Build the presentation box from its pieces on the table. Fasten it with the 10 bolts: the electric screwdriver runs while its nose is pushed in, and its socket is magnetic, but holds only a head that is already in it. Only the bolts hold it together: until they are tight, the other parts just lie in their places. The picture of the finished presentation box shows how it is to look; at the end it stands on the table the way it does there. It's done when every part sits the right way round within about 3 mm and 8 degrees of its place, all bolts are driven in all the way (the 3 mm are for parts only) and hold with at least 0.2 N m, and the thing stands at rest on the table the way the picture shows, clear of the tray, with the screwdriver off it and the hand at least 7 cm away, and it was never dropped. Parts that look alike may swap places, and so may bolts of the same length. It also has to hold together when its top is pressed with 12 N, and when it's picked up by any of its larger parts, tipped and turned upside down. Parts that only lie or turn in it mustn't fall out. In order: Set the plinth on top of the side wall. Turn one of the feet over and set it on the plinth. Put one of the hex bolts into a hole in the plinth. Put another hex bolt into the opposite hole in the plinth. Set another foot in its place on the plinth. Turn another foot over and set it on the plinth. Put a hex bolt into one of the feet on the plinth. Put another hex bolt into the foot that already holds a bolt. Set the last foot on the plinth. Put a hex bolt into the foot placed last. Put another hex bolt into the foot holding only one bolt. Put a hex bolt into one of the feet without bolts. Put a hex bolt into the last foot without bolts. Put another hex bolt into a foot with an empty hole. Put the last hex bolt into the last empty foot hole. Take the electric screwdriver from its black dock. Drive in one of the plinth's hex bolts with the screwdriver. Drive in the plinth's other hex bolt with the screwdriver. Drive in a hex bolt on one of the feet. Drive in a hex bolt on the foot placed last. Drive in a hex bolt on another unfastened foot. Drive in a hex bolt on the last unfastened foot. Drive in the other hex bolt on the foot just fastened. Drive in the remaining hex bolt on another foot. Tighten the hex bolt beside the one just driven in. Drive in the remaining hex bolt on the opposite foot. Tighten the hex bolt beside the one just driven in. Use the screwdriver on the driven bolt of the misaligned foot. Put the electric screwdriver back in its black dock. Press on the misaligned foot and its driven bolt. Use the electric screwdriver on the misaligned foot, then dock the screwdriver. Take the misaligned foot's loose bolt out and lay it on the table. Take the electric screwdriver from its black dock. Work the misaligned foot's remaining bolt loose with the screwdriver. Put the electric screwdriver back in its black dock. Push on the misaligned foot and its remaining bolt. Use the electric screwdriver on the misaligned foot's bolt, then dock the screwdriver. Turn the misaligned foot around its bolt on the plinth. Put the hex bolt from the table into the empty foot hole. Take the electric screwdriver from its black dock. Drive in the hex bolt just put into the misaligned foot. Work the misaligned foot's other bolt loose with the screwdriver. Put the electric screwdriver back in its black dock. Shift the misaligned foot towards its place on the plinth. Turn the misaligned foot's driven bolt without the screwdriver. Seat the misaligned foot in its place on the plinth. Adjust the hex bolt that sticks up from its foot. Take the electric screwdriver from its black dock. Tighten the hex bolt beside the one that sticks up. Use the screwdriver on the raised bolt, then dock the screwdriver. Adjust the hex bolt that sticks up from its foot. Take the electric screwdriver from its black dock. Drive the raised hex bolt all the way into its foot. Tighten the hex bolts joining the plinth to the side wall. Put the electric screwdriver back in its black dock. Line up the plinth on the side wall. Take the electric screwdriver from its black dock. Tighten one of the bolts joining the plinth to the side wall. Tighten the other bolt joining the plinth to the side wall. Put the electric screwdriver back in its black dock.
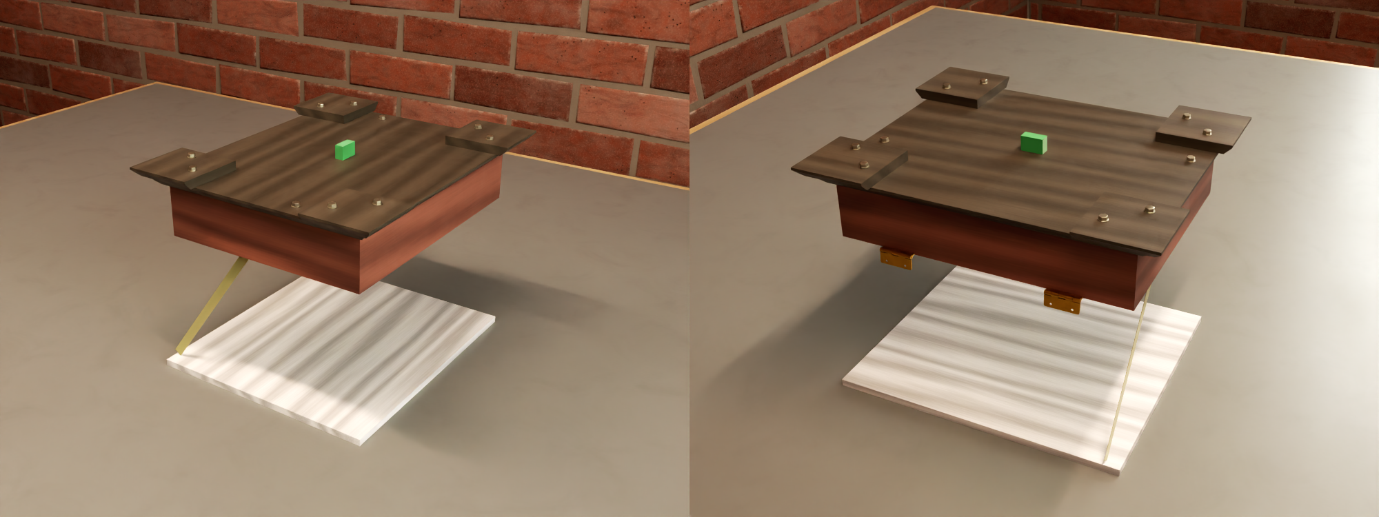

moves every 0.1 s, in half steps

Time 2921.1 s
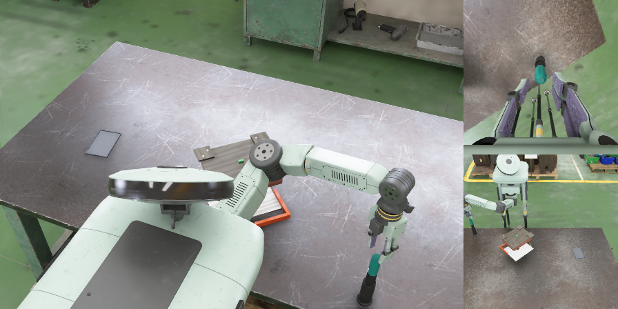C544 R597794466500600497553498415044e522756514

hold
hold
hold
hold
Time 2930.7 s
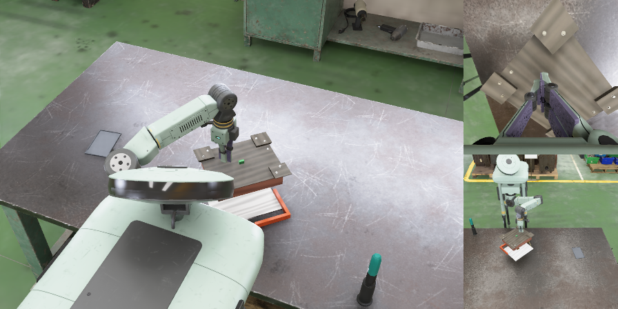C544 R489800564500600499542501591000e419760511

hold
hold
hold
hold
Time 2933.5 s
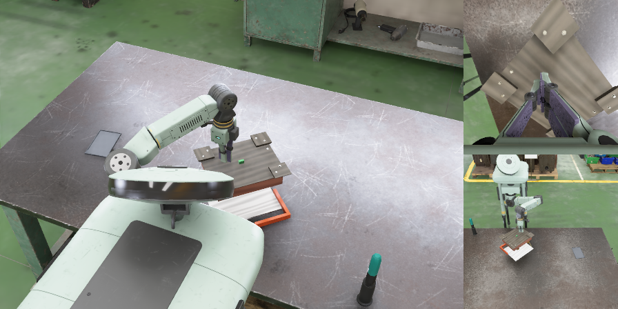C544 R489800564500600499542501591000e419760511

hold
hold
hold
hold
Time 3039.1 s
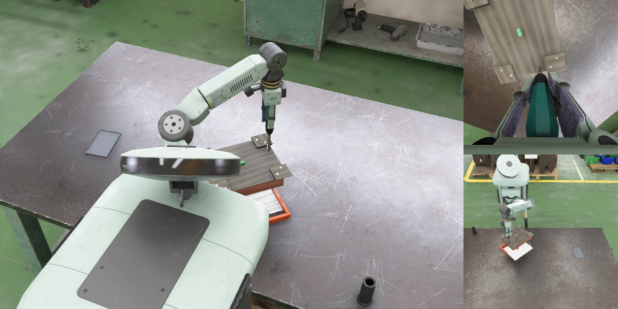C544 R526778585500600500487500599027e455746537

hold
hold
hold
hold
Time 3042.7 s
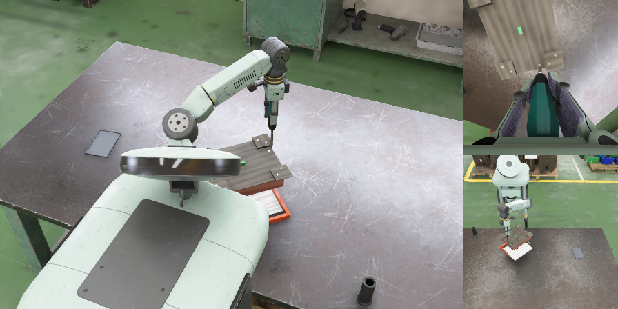C544 R528773585500600500487500599027e459744536

hold
hold
hold
hold
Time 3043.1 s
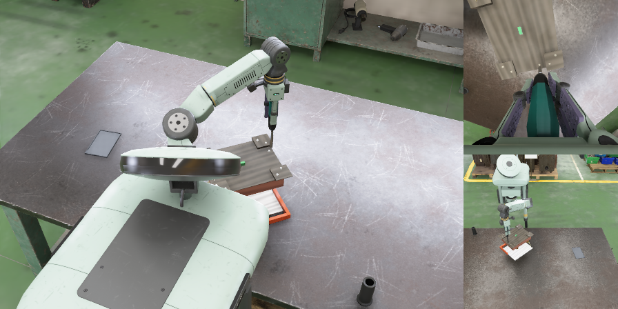C544 R528773585500600500487500599027e459744536

hold
hold
hold
hold
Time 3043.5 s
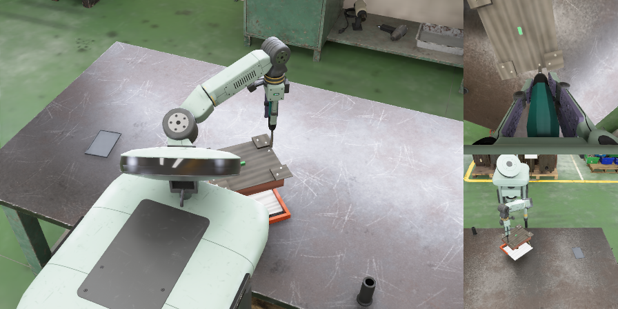C544 R528773585500600500487500599027e459744536

hold
hold
hold
hold
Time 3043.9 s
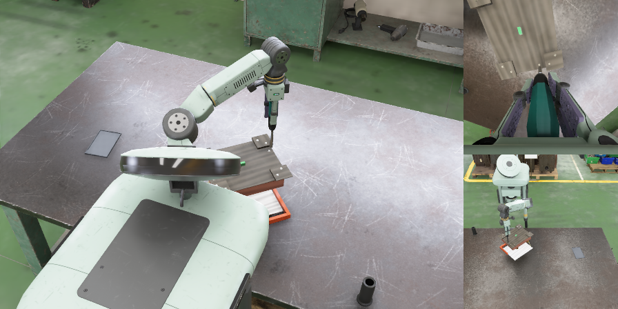C544 R528773585500600500487500599027e459744536

hold
hold
hold
hold
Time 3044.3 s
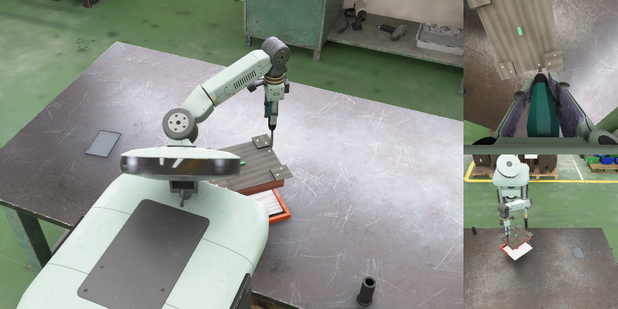C544 R528773585500600500487500599027e459744536

hold
hold
hold
hold
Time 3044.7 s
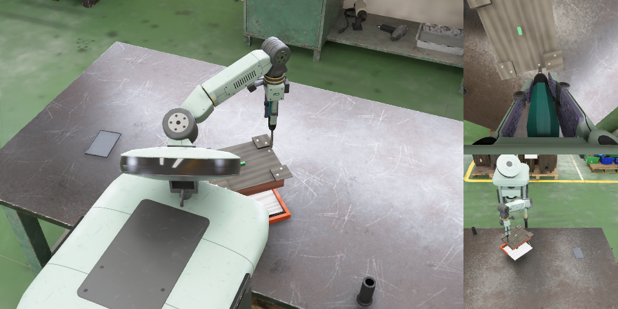C544 R528773585500600500487500599027e459744536

hold
hold
hold
hold
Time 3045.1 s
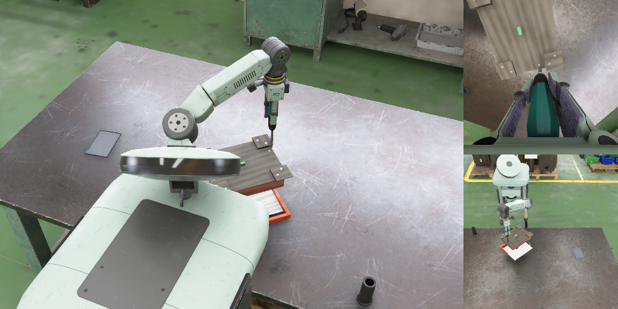C544 R528773585500600500487500599027e459744536

hold
R500500498
R497504496
R495508495502500500500
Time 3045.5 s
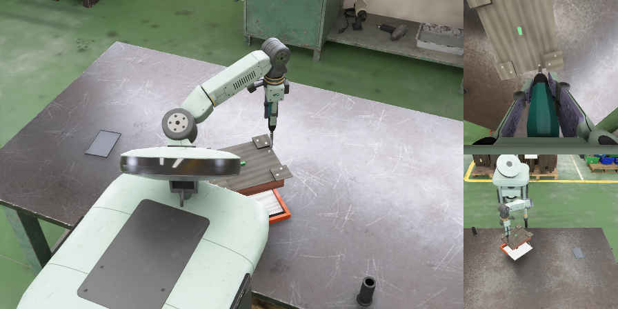C544 R528774585500600500487500599027e458744536

R491510493504500499500
R491512493
R495512495
R498510498
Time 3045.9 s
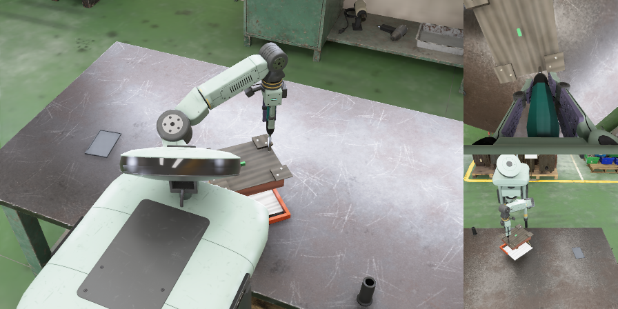C544 R526777584500600502487498599027e455745536

R500508498
R500512500
R500514500
R500512502
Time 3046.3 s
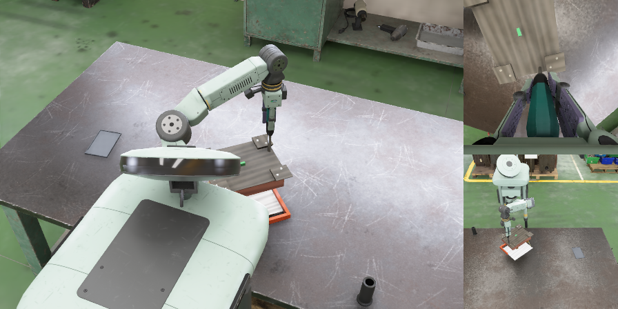C544 R526778583501600502487498599027e454746536

R500510500
R500512502498502500500
R500510502
hold
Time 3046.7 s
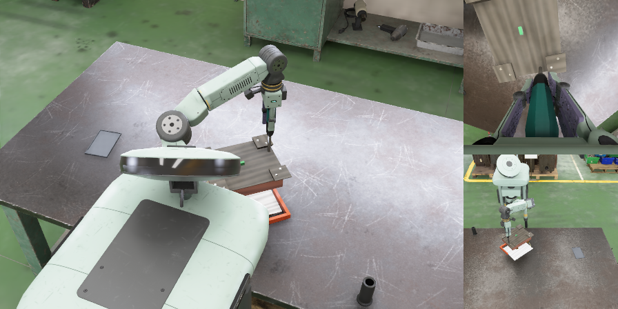C544 R526779584501600501486499599027e454746536

hold
hold
hold
R500504500
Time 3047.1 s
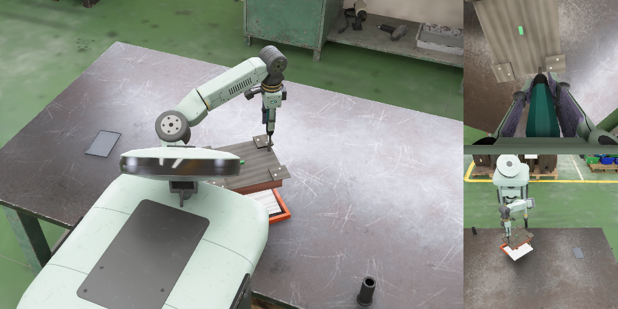C544 R526779583500600502486498599027e454746536

hold
hold
R500508500
R500506502
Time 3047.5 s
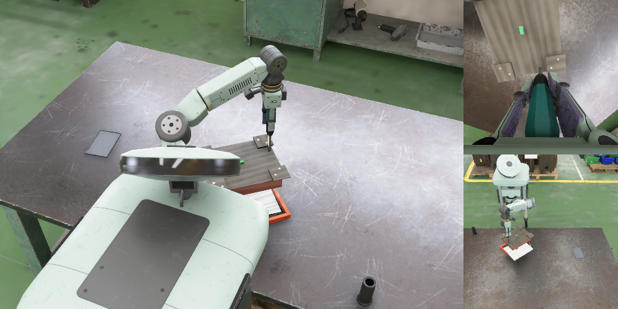C544 R526779583501600501487499599027e454746536

hold
hold
R500506500
R500504500
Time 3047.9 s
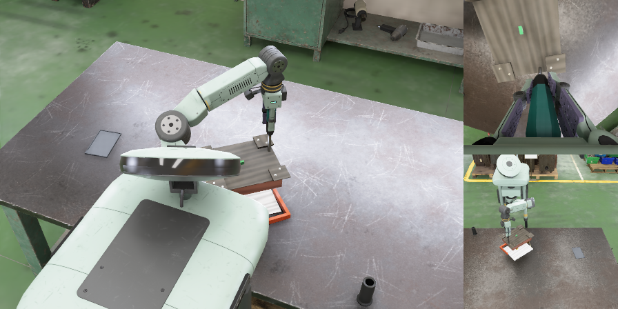C544 R526779583501600502487498599027e454746536

hold
R500506500
R500504500
hold
